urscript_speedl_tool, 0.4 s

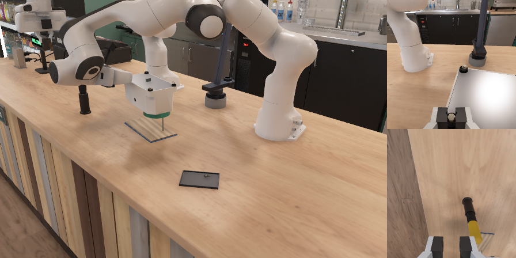R -611 246 1401, 4 100 -7, 72 2 70, 17. L -264 332 1231, 61 19 77, 78 2 -62, 8. Camera 547, 1 42 91, 100 -2 0

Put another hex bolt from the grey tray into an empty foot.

speedl(in_tool([0.000, 0.000, 0.000, 0.00, 0.00, 0.00]), a=5) # right
rq_move(200) # right
speedl(in_tool([0.000, 0.000, 0.000, 0.00, 0.00, 0.00]), a=5) # left
rq_move(181) # left
